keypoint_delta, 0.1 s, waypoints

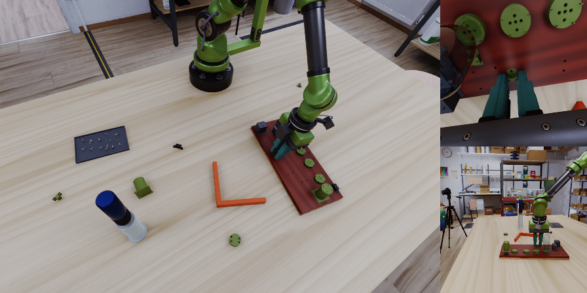R 213 556 368, -17 98 -7, 36 0 -93, 16. Camera 588, 6 83 56, 100 -7 0

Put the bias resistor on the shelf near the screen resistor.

R500499499500501502500501502
